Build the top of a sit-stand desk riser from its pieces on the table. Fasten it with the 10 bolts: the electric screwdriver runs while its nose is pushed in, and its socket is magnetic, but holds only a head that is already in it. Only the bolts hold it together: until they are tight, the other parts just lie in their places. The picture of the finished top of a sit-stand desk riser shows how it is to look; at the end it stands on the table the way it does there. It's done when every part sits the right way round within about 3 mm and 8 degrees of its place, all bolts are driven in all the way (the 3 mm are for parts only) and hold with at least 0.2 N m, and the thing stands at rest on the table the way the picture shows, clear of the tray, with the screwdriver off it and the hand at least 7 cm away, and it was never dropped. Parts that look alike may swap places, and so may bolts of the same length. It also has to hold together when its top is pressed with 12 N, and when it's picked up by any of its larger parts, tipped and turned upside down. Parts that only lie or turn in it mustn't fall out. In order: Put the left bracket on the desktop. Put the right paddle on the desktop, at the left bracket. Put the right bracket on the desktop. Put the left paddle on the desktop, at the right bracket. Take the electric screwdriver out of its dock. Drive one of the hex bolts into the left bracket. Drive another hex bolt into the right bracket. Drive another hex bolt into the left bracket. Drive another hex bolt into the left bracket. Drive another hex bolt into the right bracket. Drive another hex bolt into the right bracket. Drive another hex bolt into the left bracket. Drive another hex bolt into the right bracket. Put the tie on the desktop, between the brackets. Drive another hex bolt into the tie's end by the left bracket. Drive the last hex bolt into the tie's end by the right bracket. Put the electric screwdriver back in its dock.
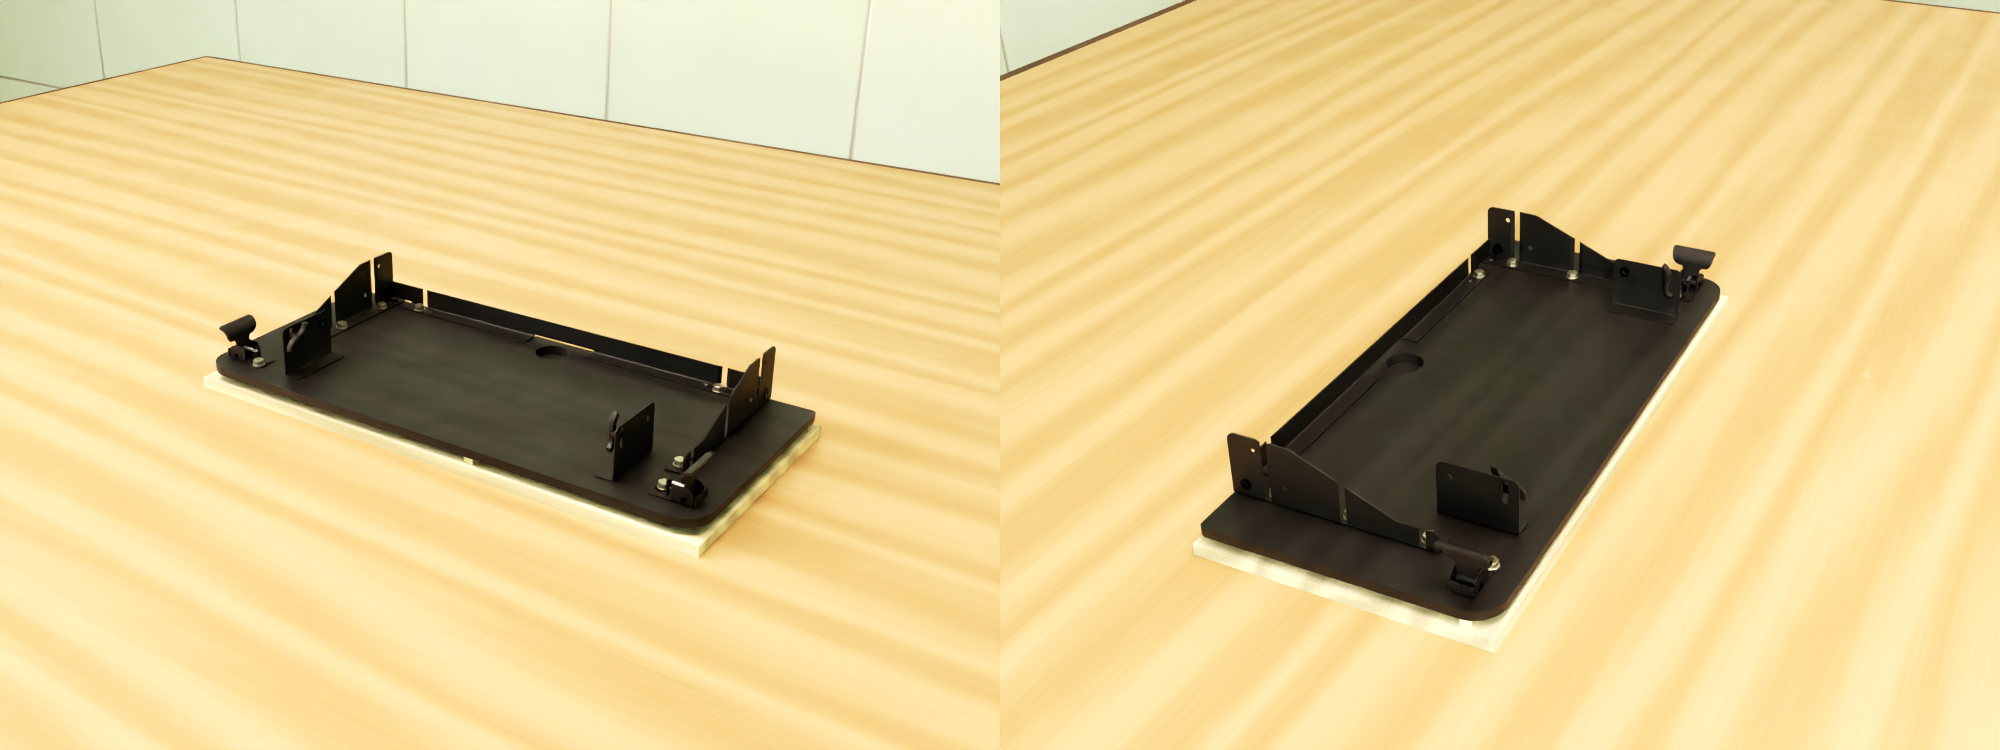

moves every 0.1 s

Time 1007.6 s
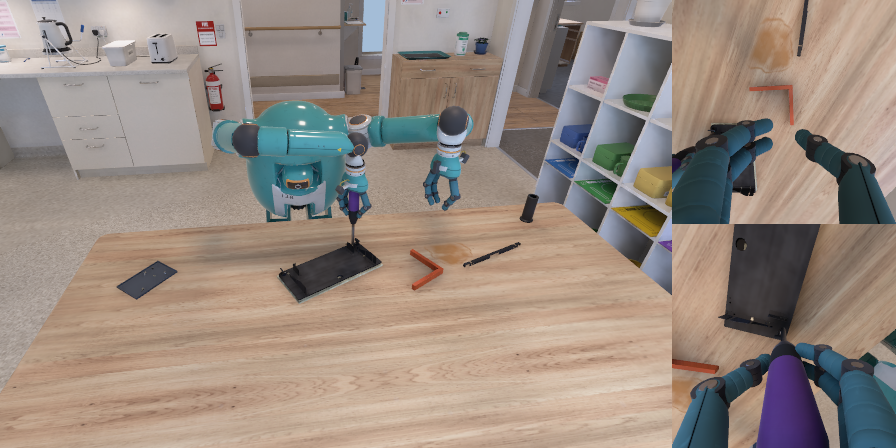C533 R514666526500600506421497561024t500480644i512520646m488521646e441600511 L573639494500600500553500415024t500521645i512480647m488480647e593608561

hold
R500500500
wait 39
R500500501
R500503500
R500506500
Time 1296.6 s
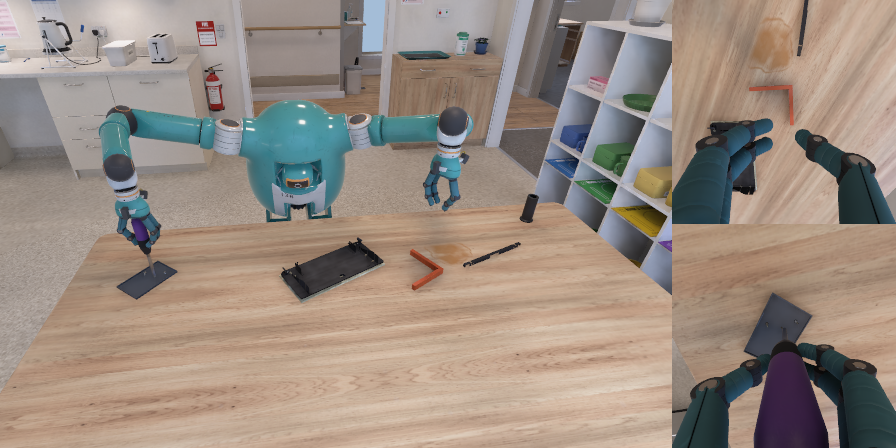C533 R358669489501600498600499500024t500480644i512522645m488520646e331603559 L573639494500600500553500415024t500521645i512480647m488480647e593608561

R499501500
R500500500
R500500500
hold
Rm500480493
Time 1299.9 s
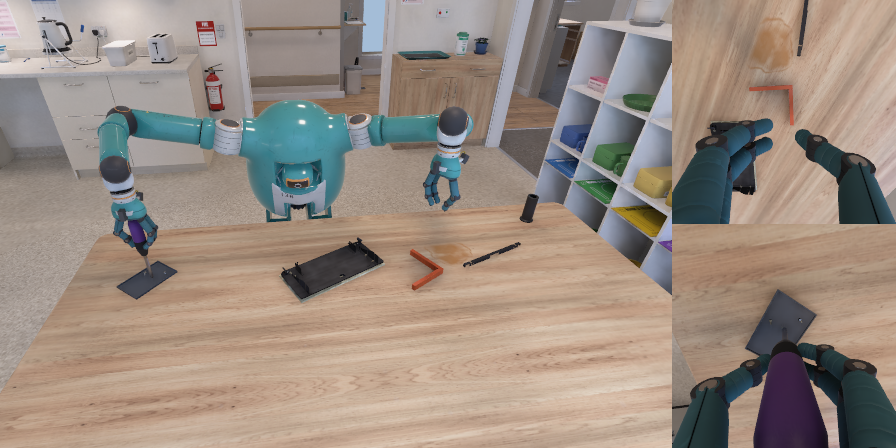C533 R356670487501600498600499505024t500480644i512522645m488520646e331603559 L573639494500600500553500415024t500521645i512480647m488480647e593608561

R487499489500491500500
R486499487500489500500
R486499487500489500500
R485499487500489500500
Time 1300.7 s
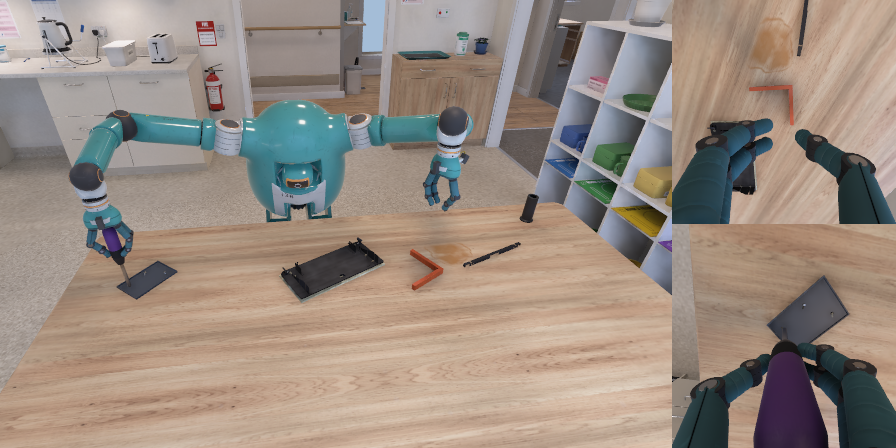C533 R343670477501600499593499537024t500480644i512522645m488520646e333604552 L573639494500600500553500415024t500521645i512480647m488480647e593608561

R486499494500494500500
R489500497
R492499499
R495499500
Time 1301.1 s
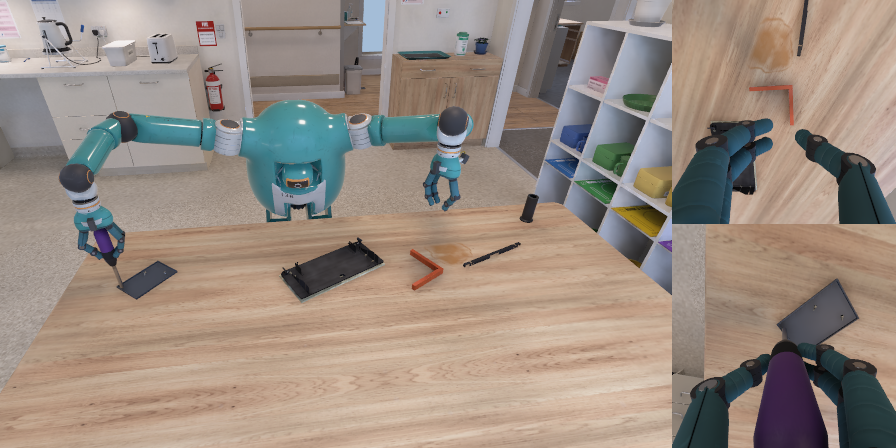C533 R338670475502600499592499540024t500480644i512522645m488520646e334605550 L573639494500600500553500415024t500521645i512480647m488480647e593608561

R497499501
R497499501
R498497500
R504494499501496503500
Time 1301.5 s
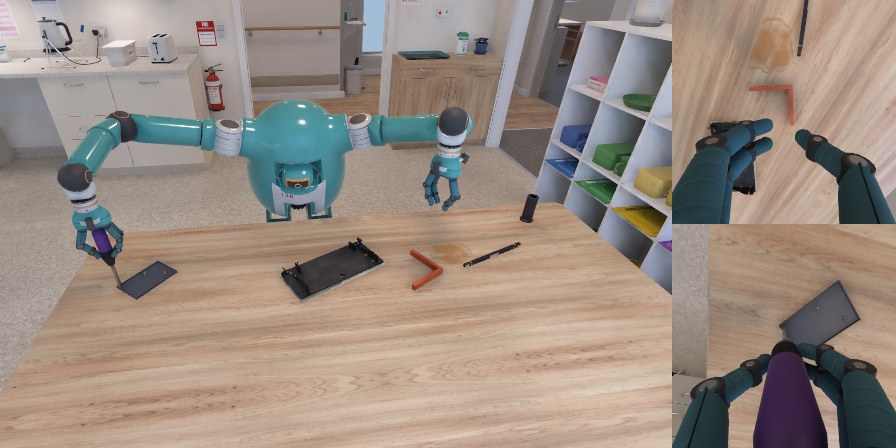C533 R337669476501600499591499540024t500480644i512522645m488520646e334605551 L573639494500600500553500415024t500521645i512480647m488480647e593608561

R512490497502489509500
R521490496504482514500
R527495495507477517500e513497477
R531501494510474519500
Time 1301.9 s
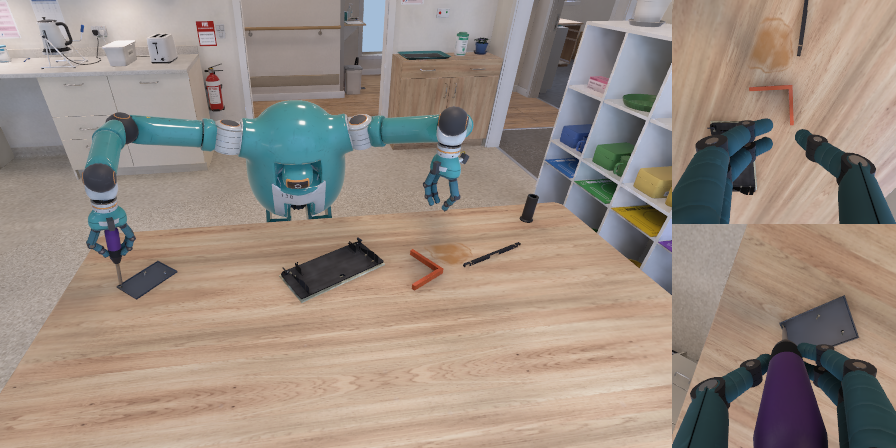C533 R346667474479598504575513565024t500480644i512522645m488520646e337604545 L573640494500600500553500415024t500521645i512480647m488480647e593609561

R531504494512473519500
R530507495514474518500
R529511495517475518500
R528513495519476518500
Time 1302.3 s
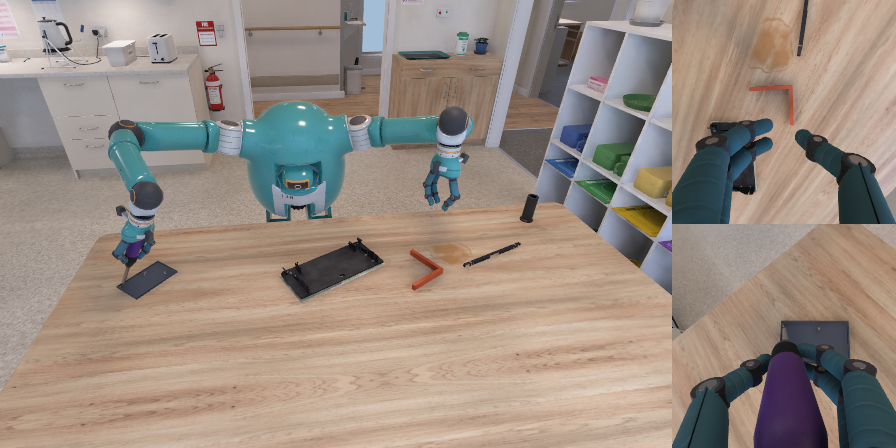C533 R358670472450586511540511591024t500480644i512522645m488520646e347605529 L573639494500600500553500415024t500521645i512480647m488480647e593609561

R527516495520477517500
R525518496521479517500
R524519496523480516500e546507464
R523521497525482516500e554504466
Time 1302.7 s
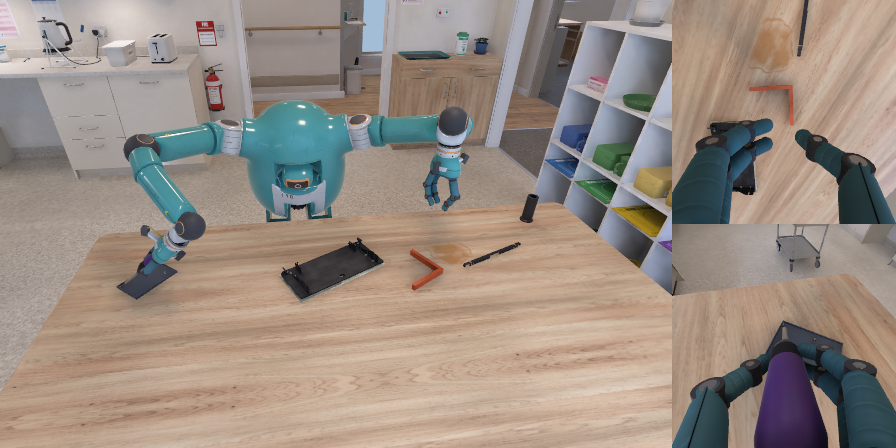C533 R368678470426566517510485598024t500480644i512522645m488520646e364609513 L573639494500600500553500415024t500521645i512480647m488480647e593609561

R522521496526483516500 Le500501500
R518523498525486514500e548523476
R514519498522489511500e543518483
R511512498515493508500e535511489
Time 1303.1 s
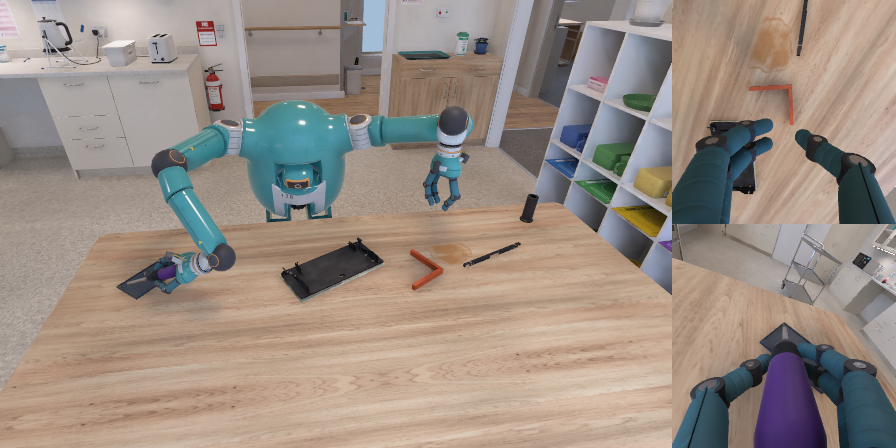C533 R375686469412543521498453588024t500480644i512522645m488520646e386616503 L573639494500600500553500415024t500521645i512480647m488480647e593608561

R506514501510496505500
R502508500505498502500
hold
hold
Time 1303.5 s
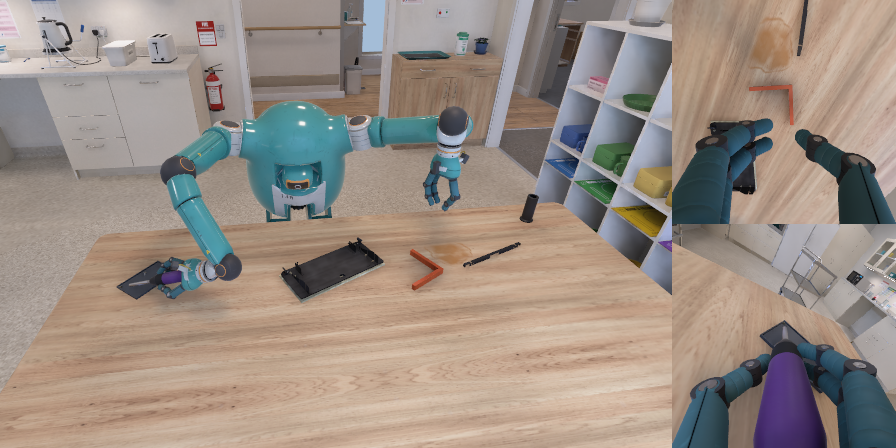C533 R376689469410538521497447585024t500480644i512522645m488520646e391620501 L573639494500600500553500415024t500521645i512480647m488480647e593609561

R501499500
hold
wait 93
R497500500501500500500
R493500500501499499500
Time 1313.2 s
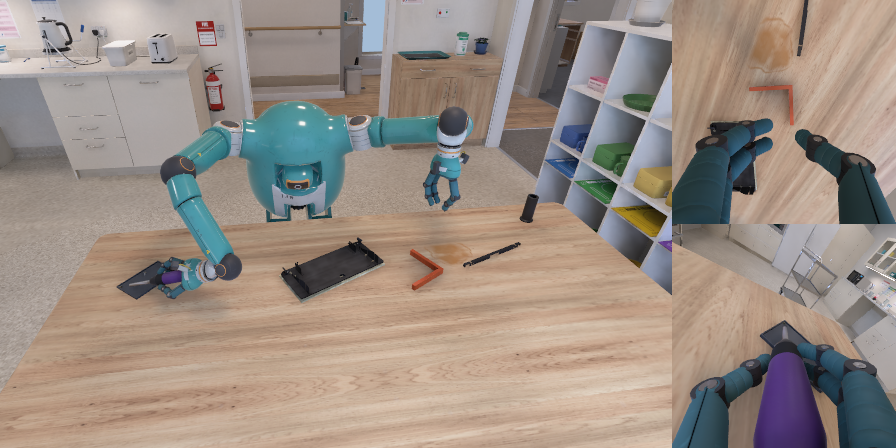C533 R376689469410538521497446584024t500480644i512522645m488520646e391620501 L573639494500600500553500415024t500521645i512480647m488480647e593609561

R488501500502499498500
R486500500502499498500
R488500501
R493500501
